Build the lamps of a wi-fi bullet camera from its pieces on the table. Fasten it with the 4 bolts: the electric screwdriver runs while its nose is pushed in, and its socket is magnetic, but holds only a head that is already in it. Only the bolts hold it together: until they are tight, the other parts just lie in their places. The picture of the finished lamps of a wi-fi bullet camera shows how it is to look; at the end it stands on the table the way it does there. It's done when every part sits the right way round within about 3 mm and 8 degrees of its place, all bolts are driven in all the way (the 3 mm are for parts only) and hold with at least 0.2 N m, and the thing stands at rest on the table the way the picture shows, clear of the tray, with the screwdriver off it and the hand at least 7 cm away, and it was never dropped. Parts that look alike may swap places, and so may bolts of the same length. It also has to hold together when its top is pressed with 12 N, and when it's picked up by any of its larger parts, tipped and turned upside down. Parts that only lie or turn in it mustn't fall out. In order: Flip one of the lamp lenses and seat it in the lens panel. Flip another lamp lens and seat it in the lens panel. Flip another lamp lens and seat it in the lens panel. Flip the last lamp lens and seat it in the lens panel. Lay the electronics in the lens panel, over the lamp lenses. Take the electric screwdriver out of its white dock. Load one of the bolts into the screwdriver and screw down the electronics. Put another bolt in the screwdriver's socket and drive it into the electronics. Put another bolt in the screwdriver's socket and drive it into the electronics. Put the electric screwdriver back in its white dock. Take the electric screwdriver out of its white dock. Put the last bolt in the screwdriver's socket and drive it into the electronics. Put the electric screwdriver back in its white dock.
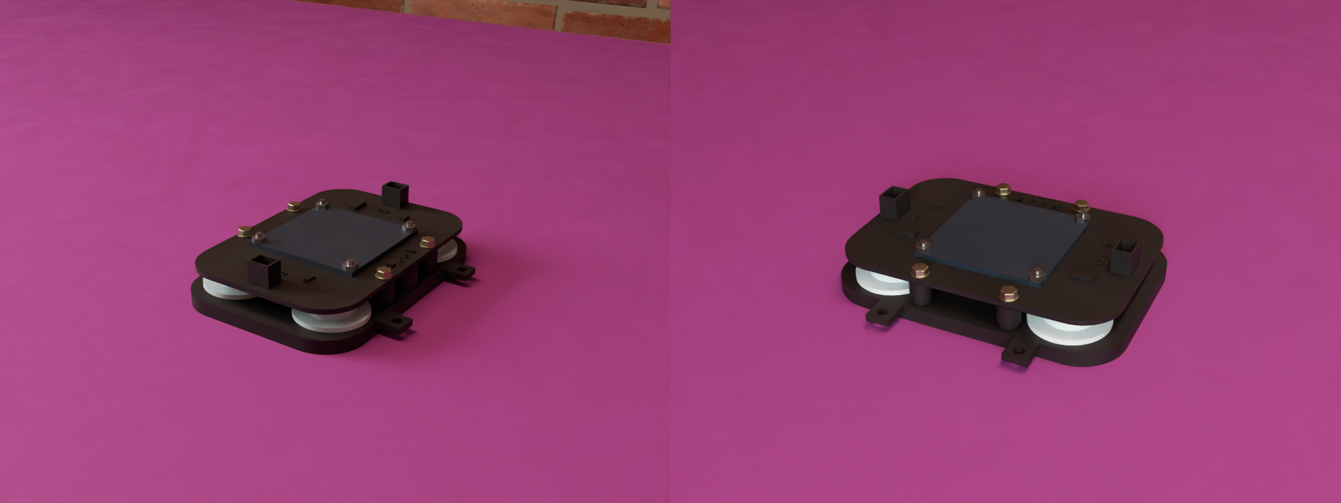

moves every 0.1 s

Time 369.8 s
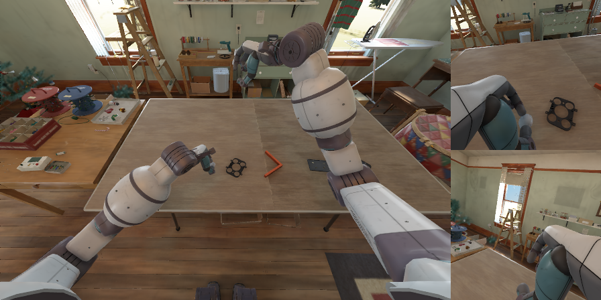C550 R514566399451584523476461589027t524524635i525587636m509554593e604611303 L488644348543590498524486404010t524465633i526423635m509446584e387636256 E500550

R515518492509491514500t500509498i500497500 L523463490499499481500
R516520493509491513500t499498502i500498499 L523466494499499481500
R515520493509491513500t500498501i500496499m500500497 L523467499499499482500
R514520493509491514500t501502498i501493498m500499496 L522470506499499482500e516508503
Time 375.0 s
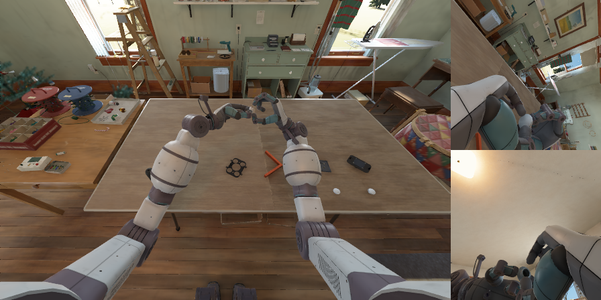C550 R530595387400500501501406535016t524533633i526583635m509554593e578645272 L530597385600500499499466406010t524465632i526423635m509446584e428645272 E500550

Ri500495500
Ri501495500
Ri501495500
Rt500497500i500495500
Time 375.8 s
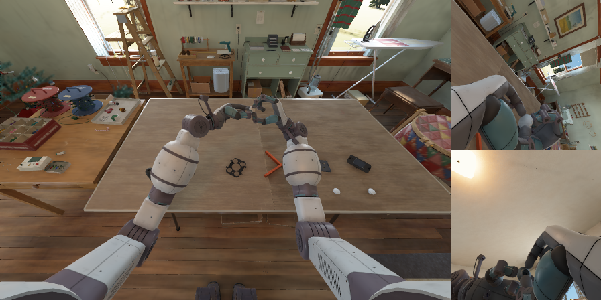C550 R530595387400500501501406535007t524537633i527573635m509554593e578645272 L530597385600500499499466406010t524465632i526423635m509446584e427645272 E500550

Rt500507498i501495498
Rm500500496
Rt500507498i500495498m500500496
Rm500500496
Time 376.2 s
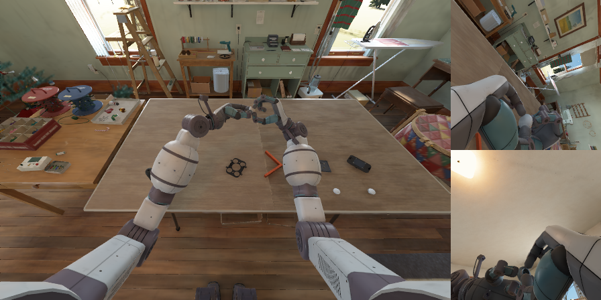C550 R530595386400500501501406535005t524538633i527572635m509554587e578645272 L530597385600500499499466406010t524465632i526423635m509446584e427645272 E500550

Rm500500496
Rm500500496 Lt501499500
Rm500500496
Rm500500496
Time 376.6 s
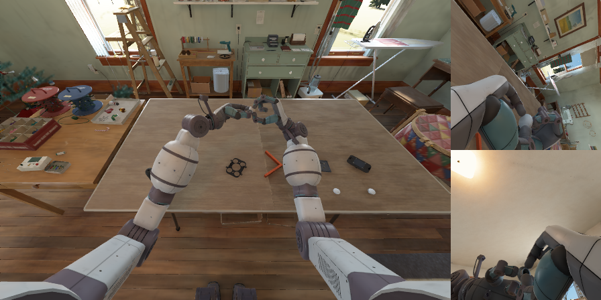C550 R530595386400500501501406535004t524538634i527572635m509554582e578645272 L530597385600500499499466406010t524465633i526423635m509446584e427645272 E500550

Rm500501497
Lt500499499
Rm500502499
hold
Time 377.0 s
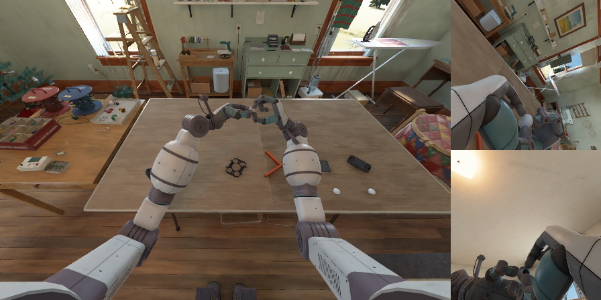C550 R530595386400500501501406535005t524538634i527572635m509555579e578645272 L530597385600500499499466406010t524465633i526423635m509446584e427645272 E500550

hold
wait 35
Li501502500
Li500501500
Lt500501500i500499500
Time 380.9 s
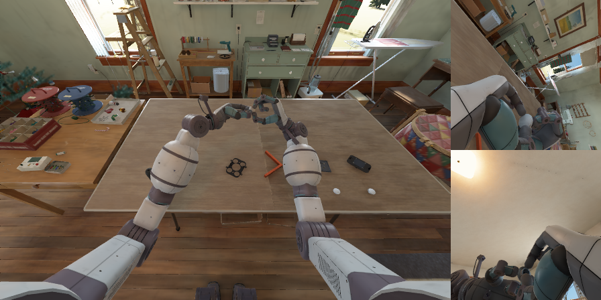C550 R530595386400500501501406535005t524538634i527572635m509556579e578645272 L530597385600500499499466406010t524465633i527422635m509446584e427645272 E500550

hold
Lt500502500
Lt500502500i500499500
Lt500504500i499496500
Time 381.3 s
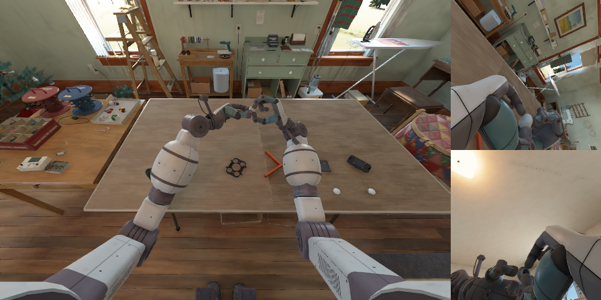C550 R530595386400500501501406535005t524538634i527572635m509556579e578645272 L530597385600500499499466406013t524467633i526421635m509446584e427645272 E500550

Lt500507501i498489500m500500503
Lt500507501i498488500m500500506
Ri501494497 Lt500504500i499493500m500500507
Lt500501500
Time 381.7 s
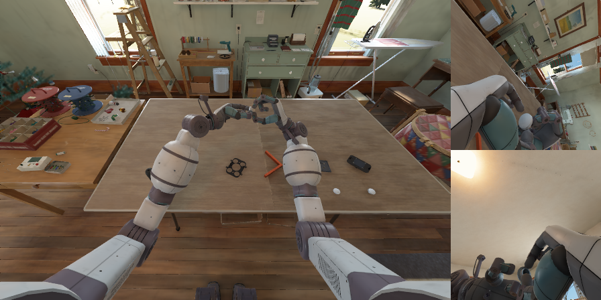C550 R530595387400500501501406535005t524538634i527572635m509556579e578645272 L530597385600500499499466406026t524474633i525409635m509446590e428645272 E500550

Li500501500m500500503
hold
hold
L498500500
R500501500 L493499499
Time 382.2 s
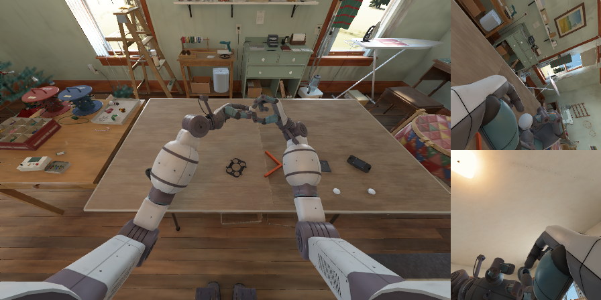C550 R530595387400500501501406535005t524538634i527572635m509556579e578645272 L530597385600500499499466406026t524474633i525410635m509446593e427645272 E500550

R502501500 L488498497
R504503499501500499500 L484496492
R506506497501500497500e511498499 L482492487
R503513496501498493500 L481487480501501500500
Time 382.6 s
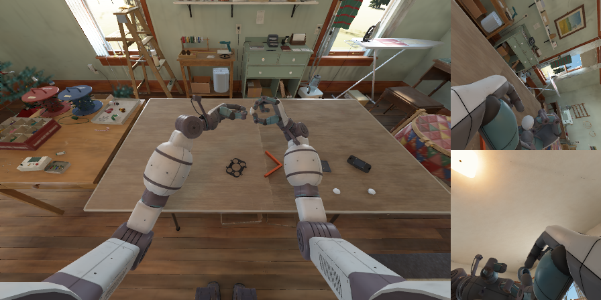C550 R532597386400502501499406534005t524538634i527572635m509556579e580645272 L524595382600500499499465406026t524474633i525410635m509446593e423646269 E500550

R499519496502497489500 L480482476502502501500
R494524496504496485500 L476478474503503503500
R491527496504496483500 L471476474504505504500
R490529494504496482500 L469475474506507505500
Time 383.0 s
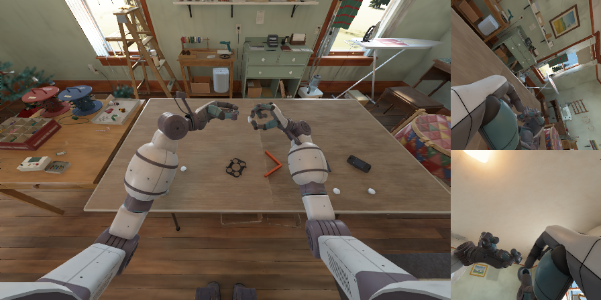C550 R530607384402521497479407529005t524538634i527572635m509556579e587642273 L513586371600503496497469405026t524474633i525410635m509446593e411644266 E500550

R489531492504496481500 L468476473508508507500
R489530491504495481500 L467475473508509507500
R489529492504495482500e519491504 L467477475508510507500
R489529493504496482500 L469485481509510508500
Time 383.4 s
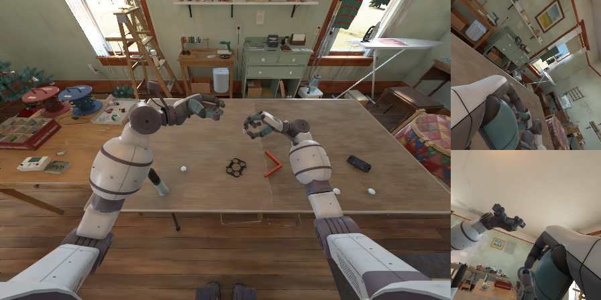C550 R525622380412547492453414521005t524538634i527572635m509556579e595639274 L500576359598515486489480403026t524474633i525410635m509446593e393636265 E500550

R488528494504496481500 L472494489510511509500
R487528494504495481500 L475502497510511509500
R487527494504495482500 L478509503510512510500
R488525494504496482500 L481513506511512510500
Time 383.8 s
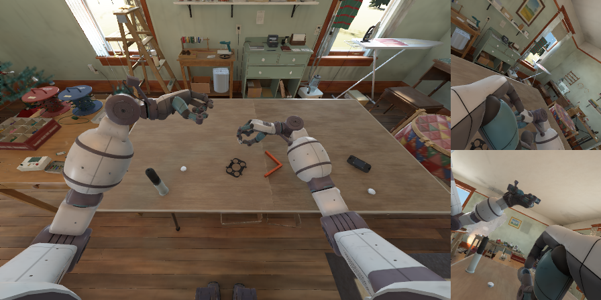C550 R520635377428569490430429513005t524538634i527572635m509556579e599635277 L489578356592531474476492403026t524474633i525410635m509446593e382628266 E500550

R489522493505496482500 L482513507511512510500
R489523491505496482500 L482514507511511510500
R488523491504496482500 L481513506511511510500
R487523491504496482500 L481513505511511511500
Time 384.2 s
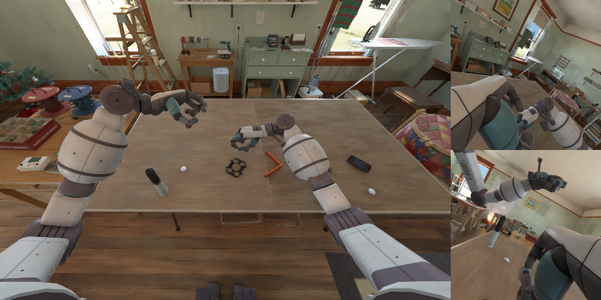C550 R516646374450586492413450504005t524538634i527572635m509556579e602633279 L480584358581549466460503408026t524474633i525410635m509446593e378622270 E500550

R487523491504495482500 L482514505511511511500
R486524491504495482500 L482514505511511510500
R485522492504496482500 L482514506511511510500
R486523492504496482500 L482513505511511511500
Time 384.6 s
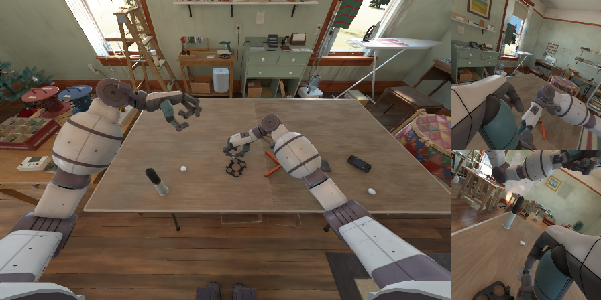C550 R511657370475597495403475495005t524538634i527572635m509556579e602630283 L472591361566566464445510417026t524474633i525410635m509446593e375617273 E500550

R487523492504496483500 L482513504511511511500
R489523493504496486500 L482512504511511510500
R491524494503497489500 L482512503511511510500
R495524497502498492500 L482514503511511511500
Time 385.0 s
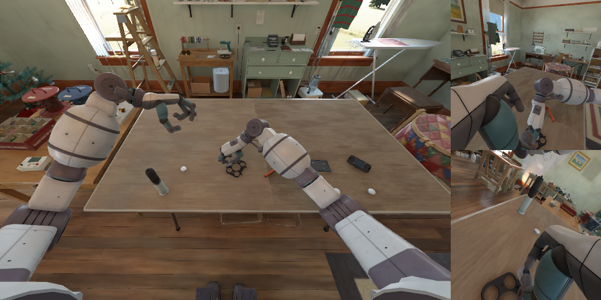C550 R507668367497600499401497489005t524538634i527572635m509556579e600629286 L463597362549580467430514430026t524474633i525410635m509446593e372613276 E500550

R498521499 L482514503511511511500
R500518500 L482514504511511511500
R500514500 L482514504511511511500
R500508501 L483513503511511510500
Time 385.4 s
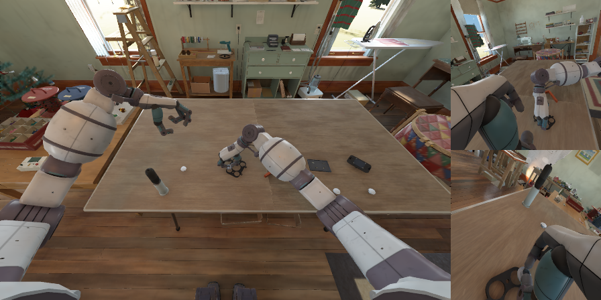C550 R507676367500600500401500488005t524538634i527572635m509556579e598630286 L454604364531592475418512445026t524474633i525410635m509446593e369609277 E500550

R500504500 L484513502511511510500
L483514503511511511500
L482514503511511511500
L481514502510511510500
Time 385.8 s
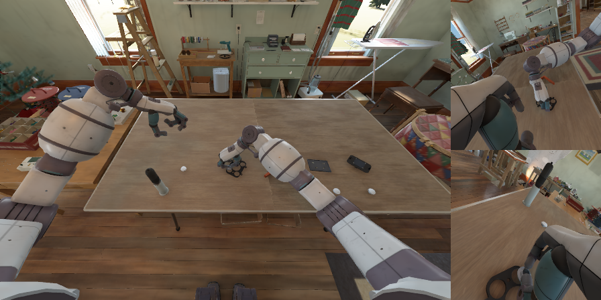C550 R507677367500600500401500488005t524538634i527572635m509556579e598630285 L446610366513598487408507461026t524474633i525410635m509446593e366606277 E500550

L483514500510510509500
L486512500508508508500
L490508500506506506500
L495504501504504503500
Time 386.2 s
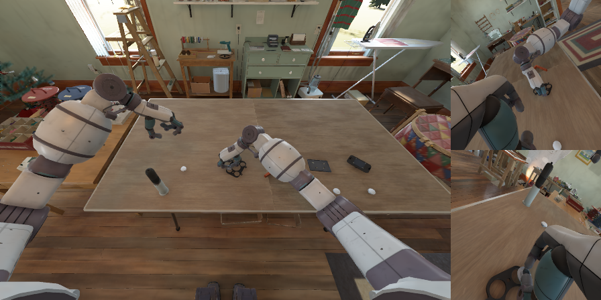C550 R507677367500600500401500488005t524538634i527572635m509556579e598630285 L440615367501600498404500473026t524474633i525410635m509446593e364604274 E500550

Ri501495498 L498502501
L500501500500500501500
hold
hold
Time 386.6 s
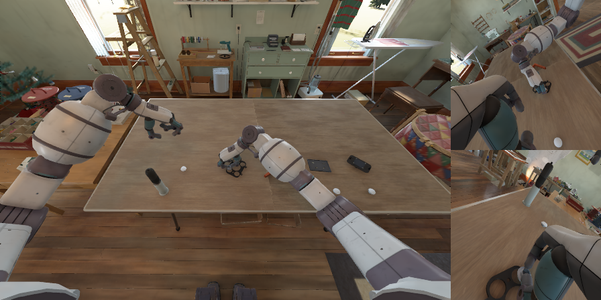C550 R507677367500600500401500488005t524539634i527572636m509556579e598630285 L439616367499600500403499474026t524474633i525410635m509446593e363604274 E500550

hold
hold
hold
hold
hold
hold
hold
Ri501494497
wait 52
R500501499
R501502498
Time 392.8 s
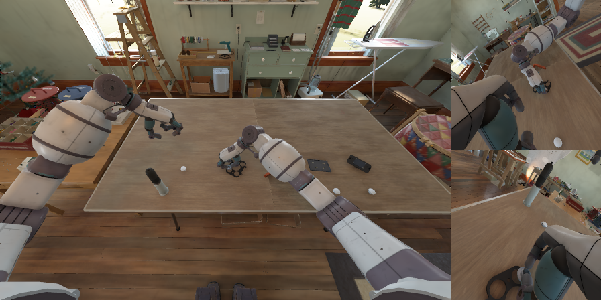C550 R507677367500600500401500488005t524539634i527572636m509556579e598630285 L439616367499600500403499474026t524474633i525410635m509446593e363604274 E500550

R501503497
R502505495
R502506495
R501505497
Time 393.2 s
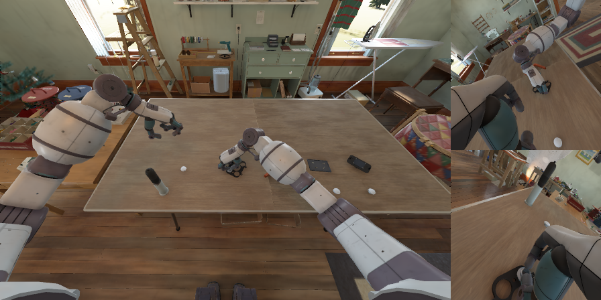C550 R507679365500600500401500488005t524539634i527572636m509556579e599631284 L439616367499600500403499474026t524474633i525410635m509446593e363604274 E500550

hold
R500501500500500499500
hold
hold
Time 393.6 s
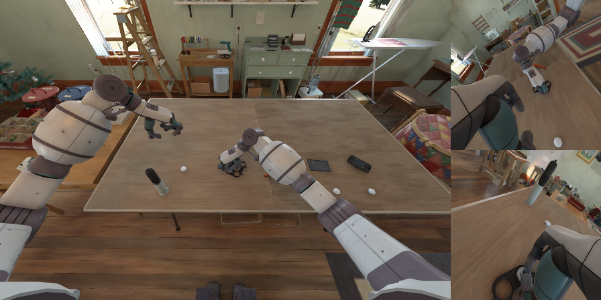C550 R507679365501600500401501488005t524539634i527572636m509556579e599631284 L439616367499600500403499474026t524474633i525410635m509446593e363604274 E500550

hold
hold
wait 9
R500500501498500500500
R500500502495500500500
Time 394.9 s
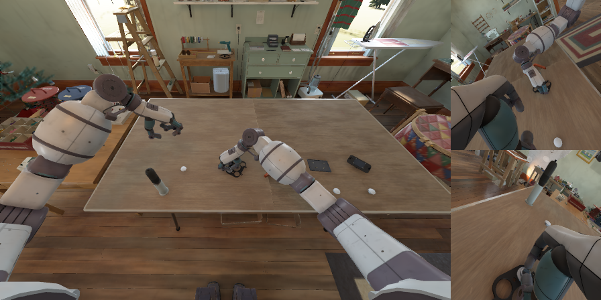C550 R507679365501600499401501488005t524539634i527572636m509556579e598631284 L439616367499600500403499474026t524474633i525410635m509446593e363604274 E500550

R499500503492500500500
R499500503489500500500
R499501503490500500500
R500502502494500500500
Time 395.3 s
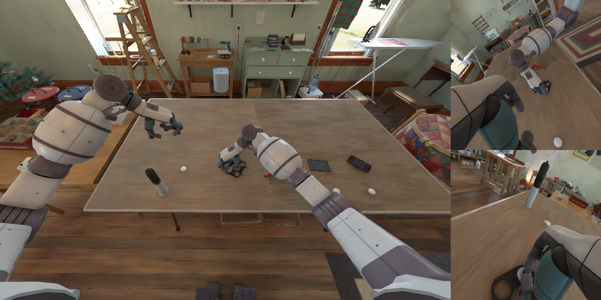C550 R507679366500599485401499488005t524539634i527572636m509556579e594629289 L439616367499600500403499474026t524474633i525410635m509446593e363604274 E500550

hold
L500500500
Ri501494497
hold
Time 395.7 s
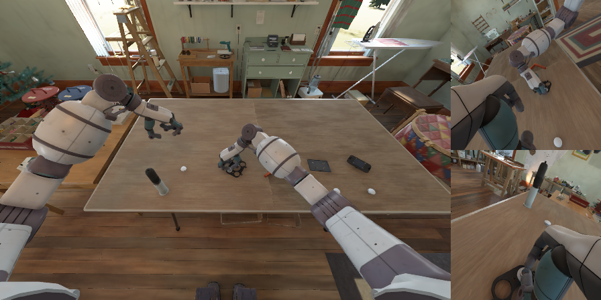C550 R507680366500599483401498488005t524539634i527572636m509556579e593629290 L439616367499600500403499474026t524474633i525410635m509446593e363604274 E500550

hold
hold
hold
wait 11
R500500500
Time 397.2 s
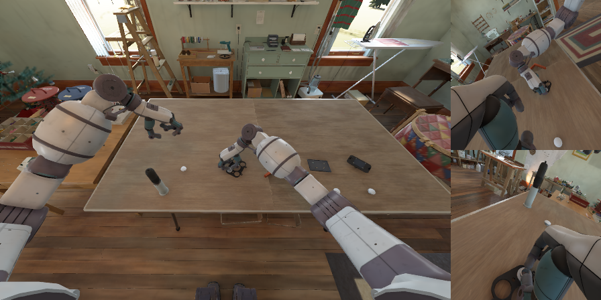C550 R507680366500599484401499488005t524539634i527572636m509556579e593629290 L439616367499600500403499474026t524474633i525410635m509446593e363604274 E500550

R500499500498500500500
R500500501493500499500
R499501502489500497500
R499502502487500496500
